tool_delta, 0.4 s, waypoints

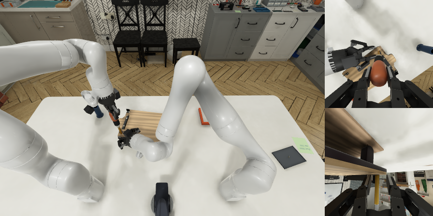R -209 714 391, -63 57 53, -64 1 -77, 35. L -232 552 419, -1 100 -1, -71 0 71, 34. Camera 1581, 0 77 63, 100 0 0

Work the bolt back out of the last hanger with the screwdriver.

R511499507499502501499 L498500497500500500491
